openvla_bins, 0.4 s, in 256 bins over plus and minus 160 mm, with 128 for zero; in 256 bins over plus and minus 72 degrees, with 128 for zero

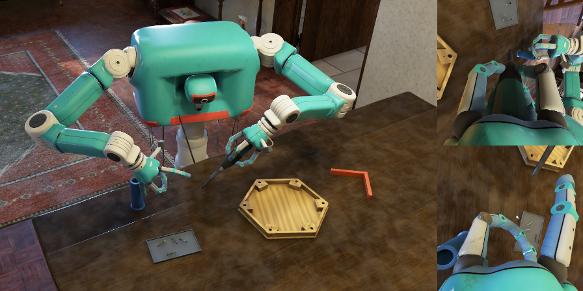R -162 126 1475, 57 57 60, -2 73 -68, 0, tips 0 -2 109, 86 0 116, 0 4 111, -86 0 116. L 46 37 1459, -70 67 24, -32 0 -95, 26, tips 0 20 122, 20 0 122, 0 -20 123, -20 0 122. Base. Camera 1104, 4 -81 -58

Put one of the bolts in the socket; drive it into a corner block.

153 144 153 100 106 88 0 128 128 128 128 128 128 128 128 128 128 128 128 128 128 128 128 128 128 23 128 128 128 128 128 128 128 128 128 128 128 128 128 128 128
